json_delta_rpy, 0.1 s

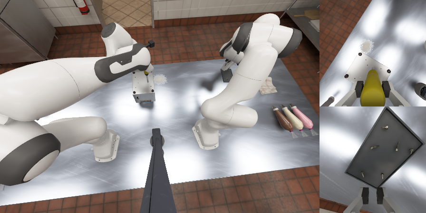R 553 -683 54, 0 0 -100, -47 88 0, 14. L 412 23 346, 23 -40 -89, -86 -50 0, 32. Camera -102 -6 889, 39 -4 -92, -11 -99 0

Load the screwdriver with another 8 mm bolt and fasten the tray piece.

{"right": {"position": {"x": -4.9, "y": -1.3, "z": 0.8}, "rotation": {"roll": 0.0, "pitch": 0.0, "yaw": -5.6}, "grip": 0.15}, "left": {"grip": 0.00}}
